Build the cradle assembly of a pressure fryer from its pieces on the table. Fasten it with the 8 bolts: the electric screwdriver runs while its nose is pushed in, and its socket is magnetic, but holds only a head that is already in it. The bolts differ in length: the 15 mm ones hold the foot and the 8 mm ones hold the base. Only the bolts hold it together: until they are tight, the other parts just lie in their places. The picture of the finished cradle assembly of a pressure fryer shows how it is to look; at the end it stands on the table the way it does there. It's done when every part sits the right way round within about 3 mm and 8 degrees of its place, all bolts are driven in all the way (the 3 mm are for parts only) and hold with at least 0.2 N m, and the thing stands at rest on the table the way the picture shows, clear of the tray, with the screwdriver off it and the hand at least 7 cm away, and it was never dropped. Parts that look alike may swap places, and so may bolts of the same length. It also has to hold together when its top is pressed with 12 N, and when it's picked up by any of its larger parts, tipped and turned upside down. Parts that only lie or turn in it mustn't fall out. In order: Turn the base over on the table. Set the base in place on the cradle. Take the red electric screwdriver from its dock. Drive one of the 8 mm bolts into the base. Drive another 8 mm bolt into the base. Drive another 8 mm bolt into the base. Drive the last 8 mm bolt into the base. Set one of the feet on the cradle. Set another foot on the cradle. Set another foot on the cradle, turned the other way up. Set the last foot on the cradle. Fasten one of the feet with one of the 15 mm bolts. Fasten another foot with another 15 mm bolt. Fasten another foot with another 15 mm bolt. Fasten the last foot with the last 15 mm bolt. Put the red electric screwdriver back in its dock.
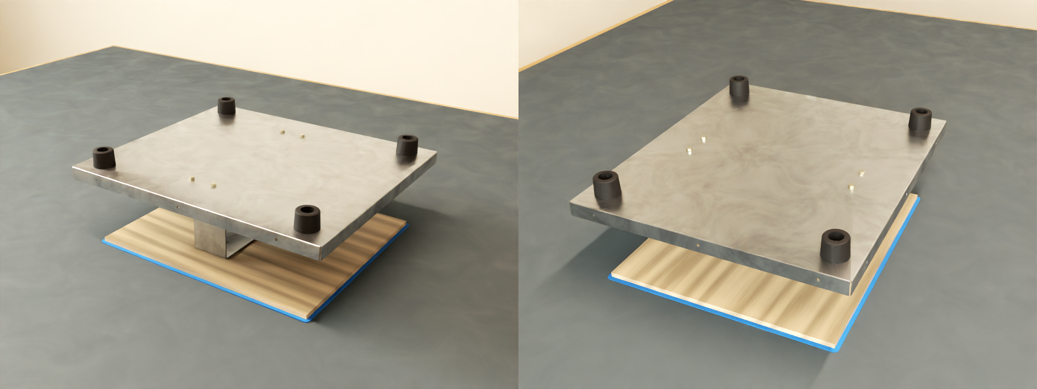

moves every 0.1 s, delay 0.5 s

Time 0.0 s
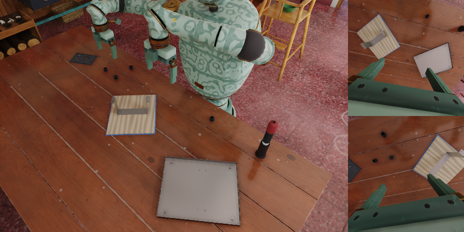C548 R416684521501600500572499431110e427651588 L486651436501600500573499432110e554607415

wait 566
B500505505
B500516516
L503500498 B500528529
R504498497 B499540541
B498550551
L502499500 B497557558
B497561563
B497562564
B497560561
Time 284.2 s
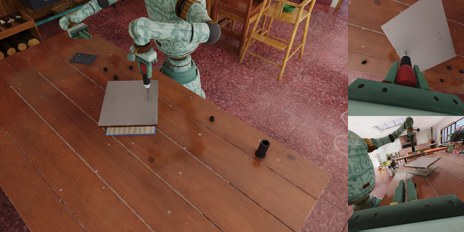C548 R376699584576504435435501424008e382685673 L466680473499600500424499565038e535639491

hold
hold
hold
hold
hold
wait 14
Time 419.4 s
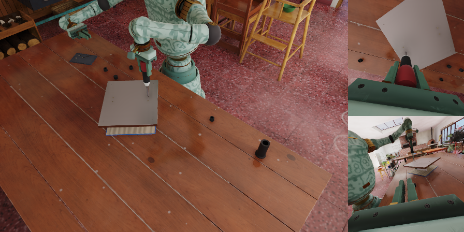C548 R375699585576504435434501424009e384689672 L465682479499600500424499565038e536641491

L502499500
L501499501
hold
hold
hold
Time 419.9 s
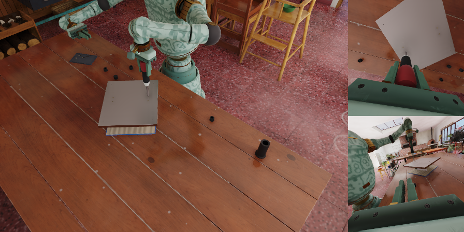C548 R375699585576504435434501424009e384689672 L465683479499600500424499565038e536641491

hold
hold
hold
hold
hold
hold
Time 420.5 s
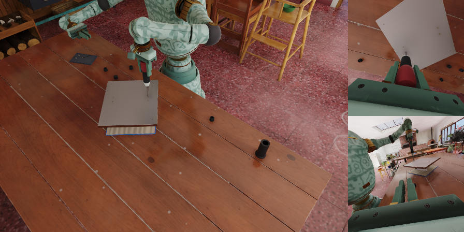C548 R375699585576504435434501424009e384689672 L465683479499600500424499565038e536641491

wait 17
L500499501
L500500501
L500501501
hold
hold
hold
hold
L499500501
hold
L500499500
L500499499
L501499499
hold
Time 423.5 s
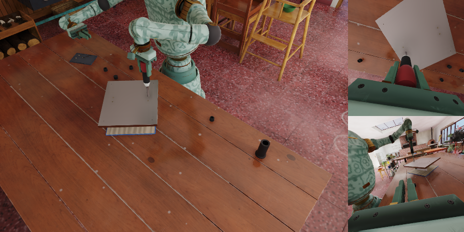C548 R375699585576504435434501424009e384689672 L465683479499600500424499565038e536641491

hold
L500499501
hold
hold
L500499500
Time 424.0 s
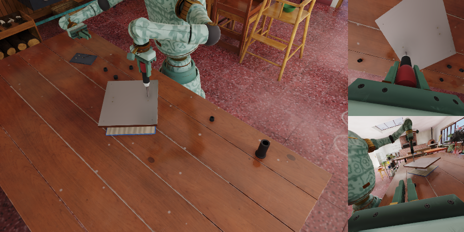C548 R375698585576504435434501424009e384689672 L465683479499600501424499565038e536641491

hold
hold
hold
hold
hold
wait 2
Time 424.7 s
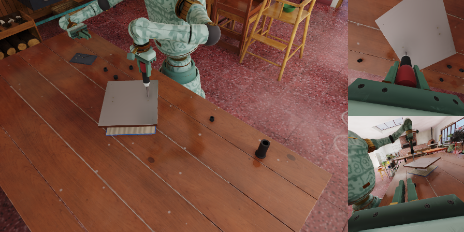C548 R375698585576504435434501424009e384689672 L465683479499600500424499565038e535641491

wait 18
L500501500
L500502501
L501504501
L501504501
L501504500
L500504500
R500500500
hold
hold
L501504500
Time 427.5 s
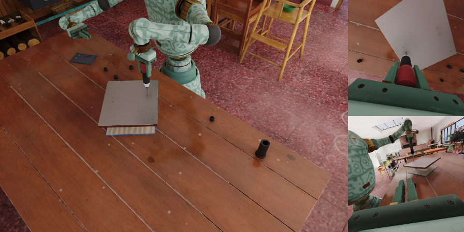C548 R375698585576504435434501424009e384688672 L465684479499600500424499565038e536641491

hold
hold
hold
hold
hold
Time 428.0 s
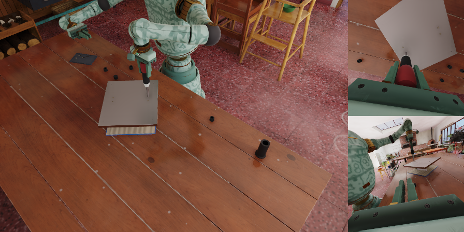C548 R375699585576503435435501424009e384689672 L465684479499600500424499565038e536641491

L500504500
L500504501
hold
hold
hold
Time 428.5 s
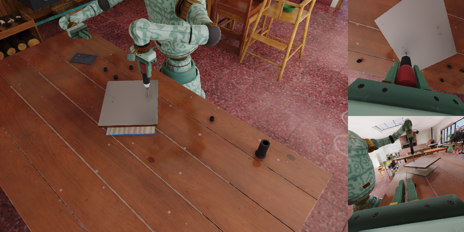C548 R375699585576503435434501424009e384689672 L465685479499600500424499565038e536642491

L501504500
hold
hold
hold
hold
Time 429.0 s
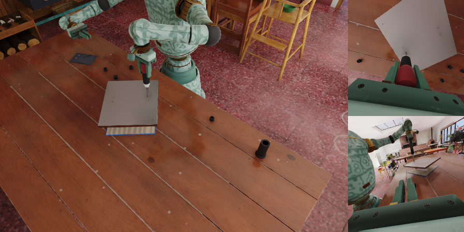C548 R375699585576503435435501424009e384689672 L465685479499600500424500565038e536642491

L500504501
hold
hold
hold
hold
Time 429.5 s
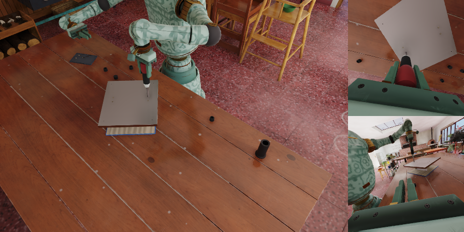C548 R375699585576503435434501424009e384689672 L465685479499600500424499565038e536642491

hold
hold
hold
hold
hold
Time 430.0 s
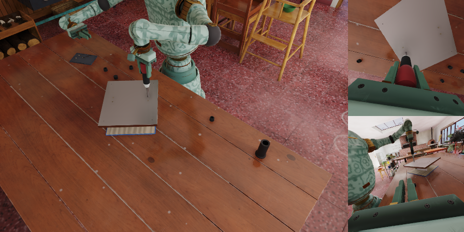C548 R375699585576503435434501424009e384689672 L465685479499600500424500565038e536642491

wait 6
R502500499501500501500 L501501501
R505501496503499504500 L500497501
R509503491506499509509 L500492501
R516506483511498516500 L500487501
R523511478515496522508 L501479501
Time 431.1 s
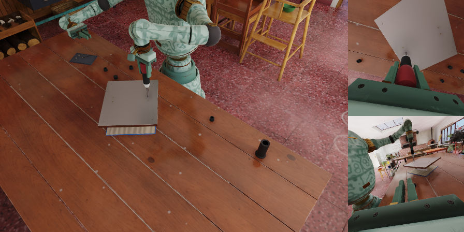C548 R375699585576503435434501424009e384689672 L465685479499600500424500565038e536642491

R526518475517495527500 L502472501
R524526474519495529508 L502471501
R520533476520494529500 L502477504
R517537480520494529510 L502485505
R513538483519493529500
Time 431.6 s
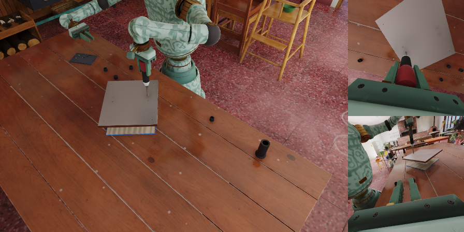C548 R380701579575524438437499423026e382686672 L465681479499600500424499565038e536641491

R509537487517494525500
R505534492512496516500
R503529496506498509500 L500498501
R502519499
R502511500
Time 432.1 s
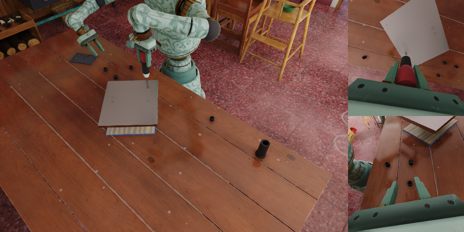C548 R391718567554576464447497415044e379677659 L466671481499600500424499565038e535636491

R501505500500500500500
hold
hold
hold
hold
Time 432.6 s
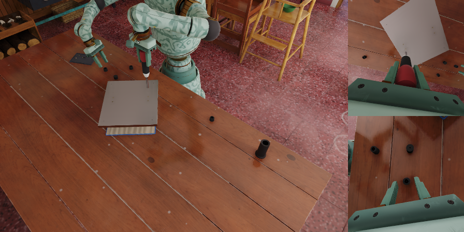C548 R394732563537590479452500412044e381676646 L465670481499600500424499565038e535636491

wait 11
R501501501
R501506501
R500511501500500500497
R500514500
R501514500500500500497
R501512500500500500497
R501508500500500501497
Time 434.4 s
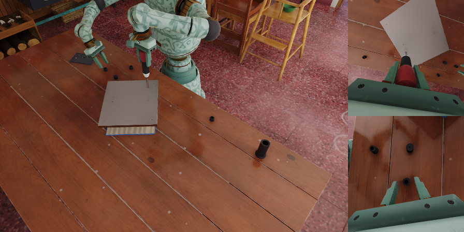C548 R394734563538590479452500412044e381676646 L466671481499600500424499565038e535636491

R501504500500500501497
R501501500
hold
R500499500500500500497
hold
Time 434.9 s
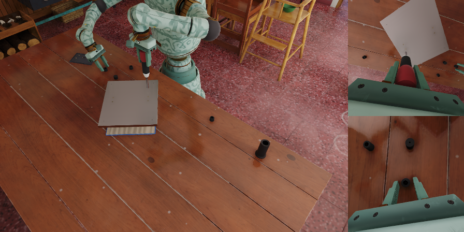C548 R394741563538590480452500412036e383680645 L466671481499600500424499565038e535636491

R501499501500500500497
hold
R500500501500500500497
hold
R500499500500500500497
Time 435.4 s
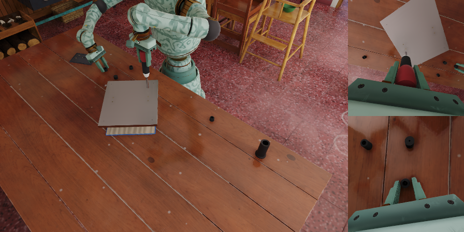C548 R394741563537591480452500412032e383680645 L466671481499600500424499565038e535636491

R501499500
R501499500499500500497
hold
hold
hold
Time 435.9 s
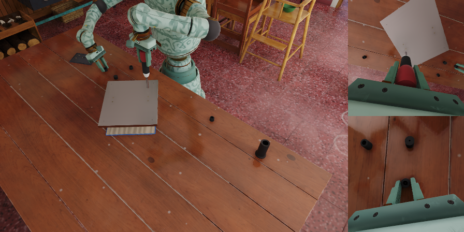C548 R394742563537591480452500412026e383680645 L466671481499600500424499565038e535636491

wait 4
R500497501
R500491502
R500486503
R500485502
R500487501
hold
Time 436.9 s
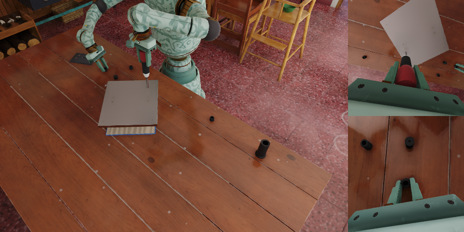C548 R394741563537590479452499412023e383680645 L466671481499600500424499565038e535636491

hold
R500499500
hold
hold
hold
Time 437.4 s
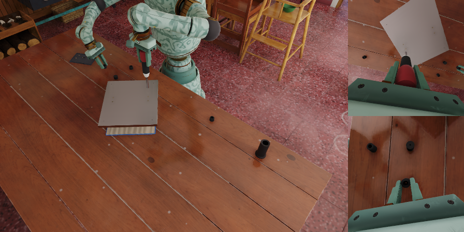C548 R394736563537590479452499412023e381677646 L466671481499600500424499565038e535636491

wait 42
B502503507
B507508523
B512514539
R502500498501500500500 B515519550
B515521554
B514520551
B512515539
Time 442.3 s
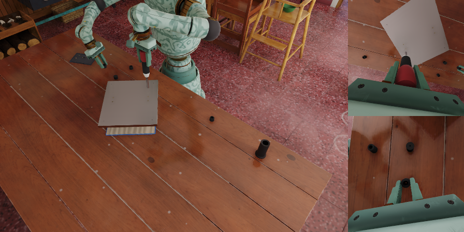C548 R394735562538590479453499412023e381677645 L466670480499600500423499564038e536636491

R499499502 B507508522
hold
hold
hold
hold
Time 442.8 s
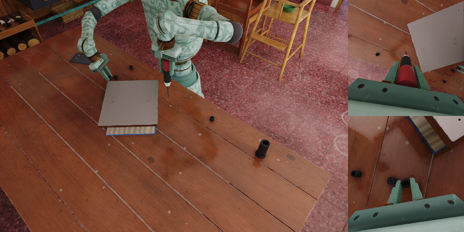C548 R409735529541590487470500405023e381677606 L495671462499600500413499549038e562636486

hold
hold
hold
hold
hold
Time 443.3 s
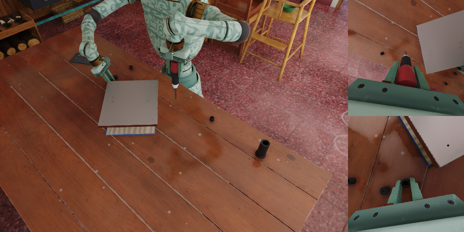C548 R411735526541590488472500404023e381677604 L499671461499600500412499547038e564636486

hold
hold
hold
hold
R501495500
R501489499500502500500
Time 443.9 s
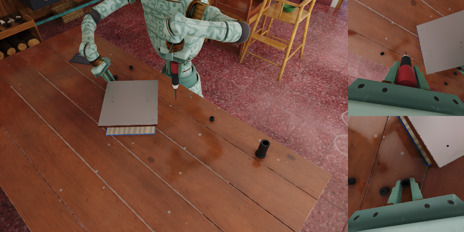C548 R411735526541590488472500404023e381677604 L499671461499600500412499547038e564636486

R500478495500504500500
R497467491500506500500
R497457488500507500500
R497451487500508500500
R497452483500508500500
R496460476500508500500
R497482474500507500500
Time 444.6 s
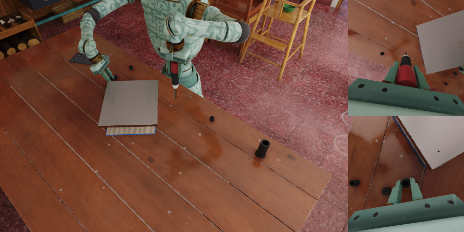C548 R410727524540590486467500406023e380673603 L499671461499600500412499547038e564636486

R498509477500505500500
R499523485
R499521492499501500500
R500513498
hold
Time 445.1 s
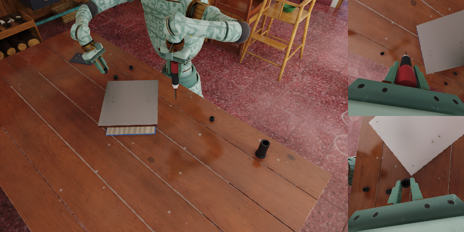C548 R409707514538590481455500411023e381663598 L499670461499600500412499547038e564636486

hold
hold
hold
hold
hold
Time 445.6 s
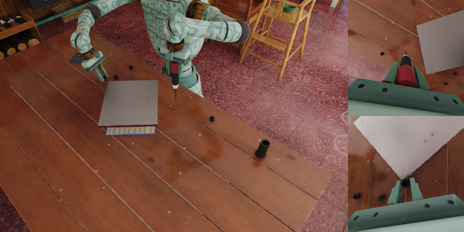C548 R408715508538590480452500412023e386666592 L499671461499600500412499547038e564636486

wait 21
R502500499
R506500497
R510501495
R513502494
R515503493
R514503493
R511502495
R506502498
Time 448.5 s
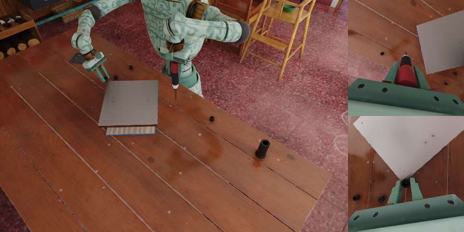C548 R410715507538590479452500412023e387666591 L499671461499600500412499547038e564636486

R502501500
R500501501
hold
hold
R500500500
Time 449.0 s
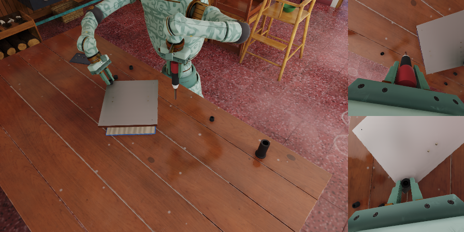C548 R416717504538590480452500412023e390667588 L499671461499600500412499547038e564636486

hold
hold
R501499501
hold
hold
hold
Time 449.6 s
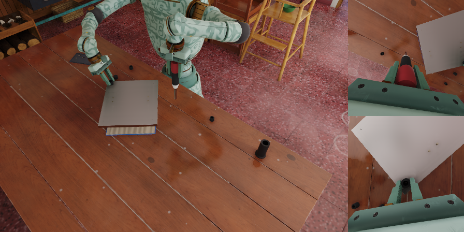C548 R416718504538590479452500412023e390667587 L499671461499600500412499547038e564636486

hold
R500500501
hold
R501501501
R501501500500500500513
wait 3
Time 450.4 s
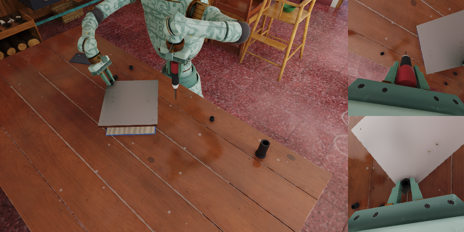C548 R416718504538590479452500412023e390668587 L499671461499600500412499547038e564636486

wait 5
R499495501
R498490502
R495482503
R492475505
R492474505
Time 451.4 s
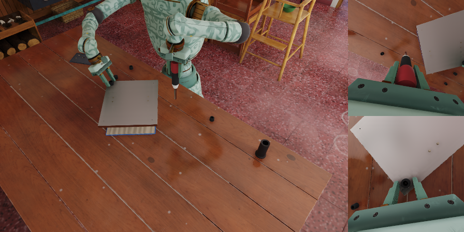C548 R417718504538590479452500412036e390668587 L499671461499600500412499547038e564636486

R494479504
R497487503
hold
R500499501
hold
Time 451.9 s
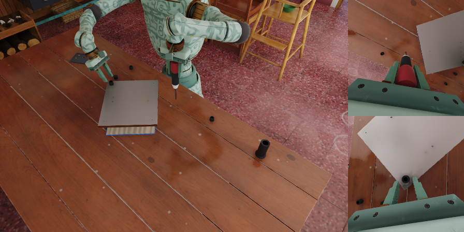C548 R414710505538590479452500412036e388664588 L499671461499600500412499547038e564636486

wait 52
R501499505500499500500
R503499511500498501500
R506499521500496501500e489505515
R510498532500493500500
R513499541500491500500
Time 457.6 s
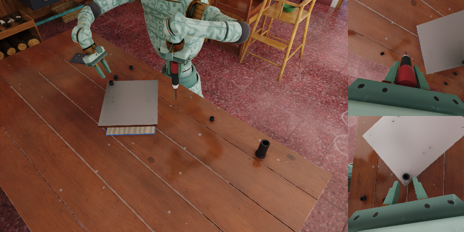C548 R413706506538590480452500412036e387661589 L499671461499600500412499547038e564636486

R516501546501489500500
R516504549501488500500
R516506550501488500508
R515510549501488500500
R515516546501488500500
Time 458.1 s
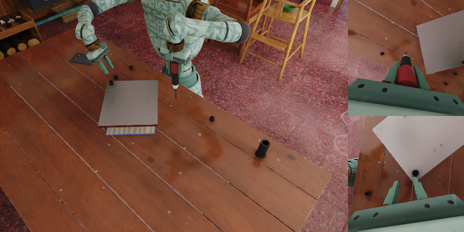C548 R417706518538591483460499408036e381663598 L499671461499600500412499547038e564636486

R516521545501489499500
R516525546501489499500
R515527545501488499500
R514528542500488499500
R512529534501491499500
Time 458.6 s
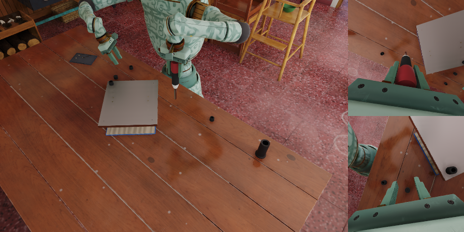C548 R424709541540591490478499402044e375665611 L499671461499600500412499547038e564636486

R509529523501494499500
R506525513
R503518506500499500500
R500510502
hold
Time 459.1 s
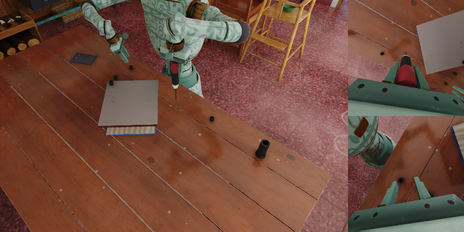C548 R432725565542591499500500400044e372673627 L499671461499600500412499547038e564636486

hold
hold
hold
hold
hold
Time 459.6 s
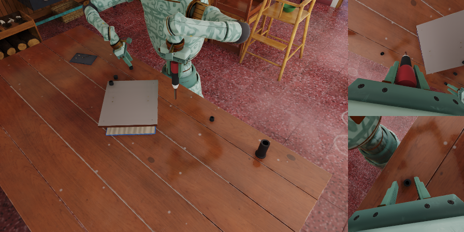C548 R433733568543590501502500400044e373677629 L499671461499600500412499547038e564636486

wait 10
R500504500
R498510500500500500497
R498513500
R498513500500500500497
R499512501
R500510501500500500497
R500506501
hold
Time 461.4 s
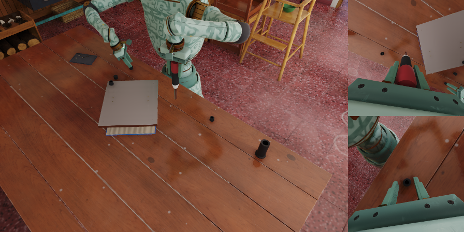C548 R433737568543590501502500400041e373678629 L499671461499600500412499547038e564636486

hold
R501500501499500500497
hold
R500500500500500500497
R500499500
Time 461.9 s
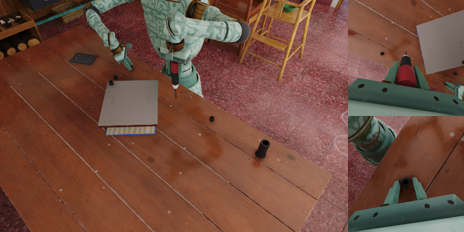C548 R432741568543590501502500400035e374680629 L499671461499600500412499547038e564636486

R500499501500500500497
hold
R500500501500500500497
hold
R500500500500500500497
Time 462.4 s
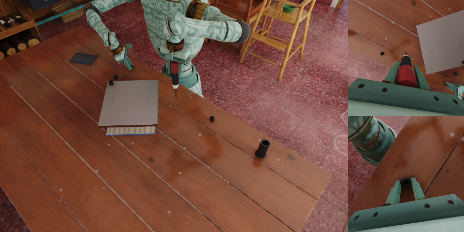C548 R433741568543590501502500400029e374680630 L499671461499600500412499547038e564636486

hold
hold
hold
hold
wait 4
R501495500
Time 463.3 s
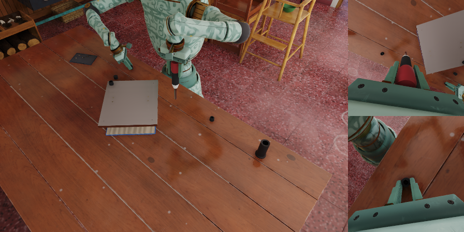C548 R433741568543590501502500400022e374680630 L499671461499600500412499547038e564636486

R501488501
R501484501e499497500
R501485500
R501491500
hold
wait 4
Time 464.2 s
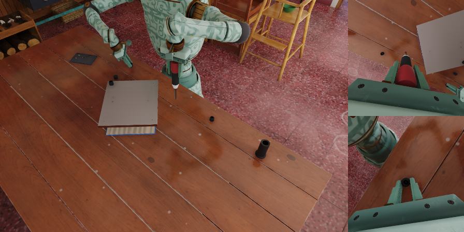C548 R433735568543590501502500400022e373679630 L499671461499600500412499547038e564636486

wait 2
R501497499500501500500
R503492495500502501500
R506485488500504501500
R511478479500506500500
R515471471500509500500
R518466467500510501500
R519464465500510501500
